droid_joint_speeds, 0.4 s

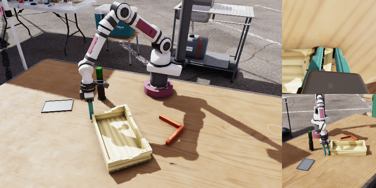R joints 39 46 100 1 37 3, 347 -249 19, 10 5 -99, -86 -49 -11, 23. Camera 1044 201 688, -79 -23 -56, -29 96 2

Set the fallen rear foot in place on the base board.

[0.00, 0.01, -0.01, 0.00, 0.00, 0.00, 1.00]
